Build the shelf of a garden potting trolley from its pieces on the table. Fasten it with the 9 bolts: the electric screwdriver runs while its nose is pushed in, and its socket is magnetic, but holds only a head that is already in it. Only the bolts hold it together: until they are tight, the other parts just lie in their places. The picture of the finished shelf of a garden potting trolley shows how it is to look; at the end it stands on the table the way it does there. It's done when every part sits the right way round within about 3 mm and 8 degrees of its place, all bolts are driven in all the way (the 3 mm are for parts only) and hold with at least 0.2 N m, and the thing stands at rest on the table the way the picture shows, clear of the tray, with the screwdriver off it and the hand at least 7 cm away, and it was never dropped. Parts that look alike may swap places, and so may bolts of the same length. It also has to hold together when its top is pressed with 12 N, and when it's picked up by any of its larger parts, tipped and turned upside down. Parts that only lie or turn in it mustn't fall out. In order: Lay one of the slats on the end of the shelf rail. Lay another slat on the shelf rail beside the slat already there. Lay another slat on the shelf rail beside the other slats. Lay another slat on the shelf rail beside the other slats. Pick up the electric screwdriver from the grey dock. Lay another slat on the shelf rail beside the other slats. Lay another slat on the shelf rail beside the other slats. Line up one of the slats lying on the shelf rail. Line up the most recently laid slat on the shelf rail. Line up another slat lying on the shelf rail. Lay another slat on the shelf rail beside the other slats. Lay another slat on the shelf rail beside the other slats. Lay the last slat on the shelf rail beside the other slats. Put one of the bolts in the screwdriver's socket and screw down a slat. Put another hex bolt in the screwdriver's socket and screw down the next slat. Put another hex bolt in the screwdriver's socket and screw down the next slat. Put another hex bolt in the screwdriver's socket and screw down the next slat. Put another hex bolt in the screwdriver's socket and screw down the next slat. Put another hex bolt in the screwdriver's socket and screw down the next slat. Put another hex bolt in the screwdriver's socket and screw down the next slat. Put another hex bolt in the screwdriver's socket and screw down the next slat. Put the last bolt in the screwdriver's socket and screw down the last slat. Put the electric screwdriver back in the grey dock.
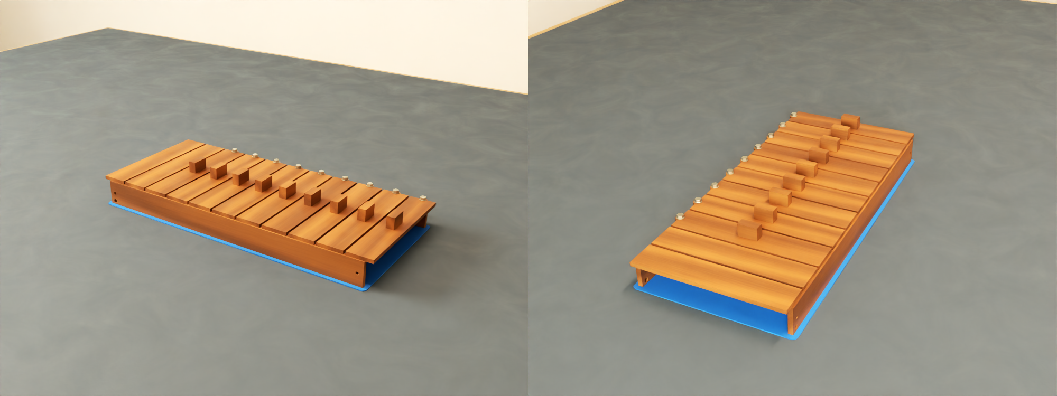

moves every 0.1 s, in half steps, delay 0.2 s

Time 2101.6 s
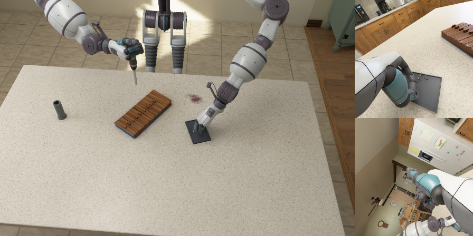C550 R468711528596485524524501403000t586616598i531546582m507543572e334678610 L527833511482597513559501581000t524451633i528435635m508445584e615721599

hold
hold
Li500501500m500500501
hold
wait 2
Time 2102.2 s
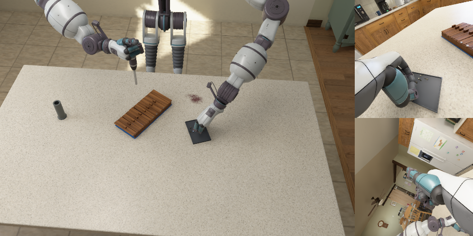C550 R468711528596485524524501403000t586616598i531546582m507543572e334678610 L527833511482597513559501581000t524451633i528435635m509445586e615721599

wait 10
Lt501499500
hold
hold
Lt500498499
